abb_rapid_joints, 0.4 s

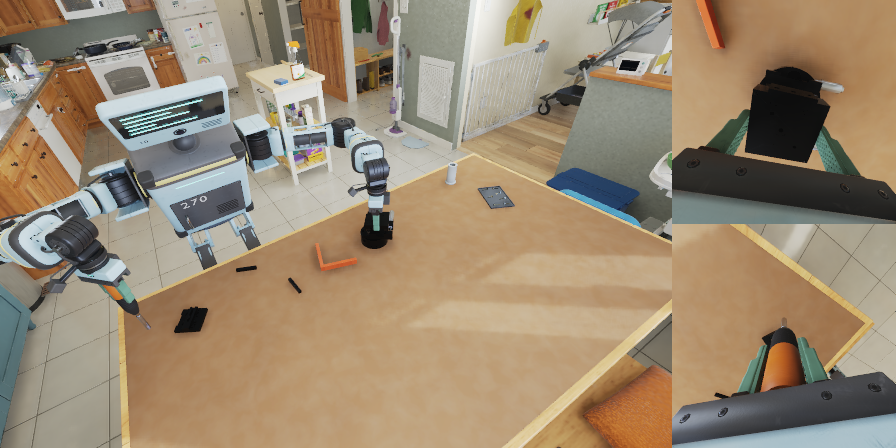R joints 136 56 -89 104 102 -101 94, 495 -301 1001, 0 0 -100, -71 -71 0, 36. L joints 116 73 -88 90 89 -89 66, 499 501 865, 0 0 -100, -76 65 0, 82. Torso joints 359. Base. Camera 1271 -30 1617, -70 33 -63, 50 86 -11
T_ROB_R: MoveAbsJ [135.7,55.7,-89.2,104.0,101.8,-101.2,94.5], vmax, fine, tool0;
T_ROB_R: g_MoveTo 36.1;
T_ROB_L: MoveAbsJ [116.4,73.3,-87.6,90.4,88.9,-88.6,66.2], vmax, fine, tool0;
T_ROB_L: g_MoveTo 81.7;
Set_torso [359.2];
Set_base [0.0,0.0,0.0];

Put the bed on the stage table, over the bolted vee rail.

T_ROB_R: MoveAbsJ [135.7,55.7,-89.1,104.0,101.9,-101.3,94.5], vmax, fine, tool0;
T_ROB_R: g_MoveTo 26.0;
T_ROB_L: MoveAbsJ [115.1,75.1,-87.7,95.4,87.7,-87.4,69.1], vmax, fine, tool0;
T_ROB_L: g_MoveTo 71.6;
Set_base [0.0,0.2,0.0];
